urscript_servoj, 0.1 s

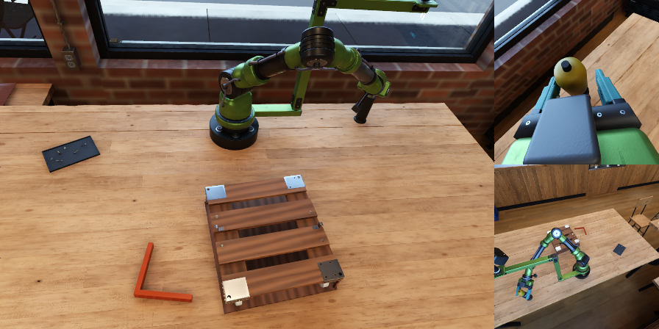R joints -35 46 60 109 26 23 -101, -72 506 138, -65 50 -57, 61 79 0, 70. Camera 837 -120 778, -66 14 -74, 12 99 8
servoj([-0.6113, 0.7961, 1.0455, 1.8971, 0.4619, 0.4016, -1.7570])
rq_move(65)

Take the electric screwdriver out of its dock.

servoj([-0.6222, 0.8095, 1.0413, 1.8938, 0.4629, 0.3876, -1.7567])
